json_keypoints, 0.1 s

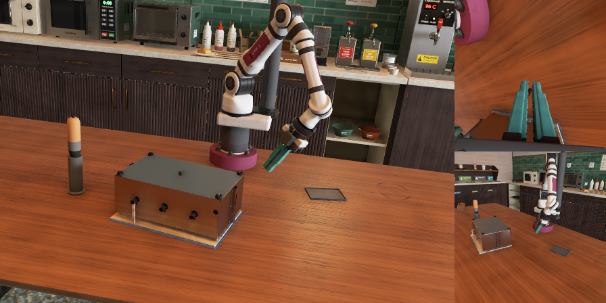R 213 139 845, -7 -51 -85, 55 70 -46, 6. Camera 1500 181 1355, -93 -13 -35, -16 98 8
{"arm": {"points": [221.0, 200.7, 947.1, 206.0, 129.9, 850.5, 220.3, 148.1, 838.5]}}

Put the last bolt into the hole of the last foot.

{"arm": {"points": [230.6, 172.8, 947.2, 220.9, 89.7, 860.5, 226.9, 104.3, 848.2]}}
